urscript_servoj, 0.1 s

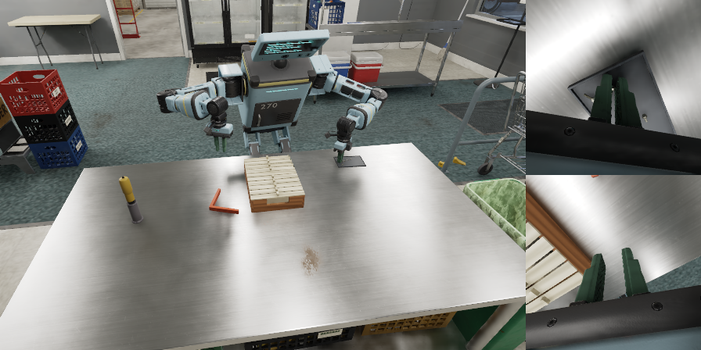R joints 114 76 -75 123 -86 99 -104, 409 -369 940, 1 -1 -100, -49 -87 1, 22. L joints 95 56 -82 120 -108 86 -78, 425 253 775, 0 0 -100, -62 78 0, 6. Torso joints 370. Base. Camera 1619 -505 1681, -77 21 -60, 27 96 0
servoj([1.9893, 1.3275, -1.3024, 2.1420, -1.5026, 1.7312, -1.8164]) # right
rq_move(205) # right
servoj([1.6584, 0.9840, -1.4379, 2.0937, -1.8924, 1.4925, -1.3643]) # left
rq_move(241) # left
set_torso([0.370])
set_base([0.000, 0.000, 0.0000])

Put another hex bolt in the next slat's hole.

servoj([1.6661, 0.9863, -1.4322, 2.1000, -1.8826, 1.5018, -1.3626]) # left
rq_move(255) # left
set_base([0.000, 0.000, 0.0002])
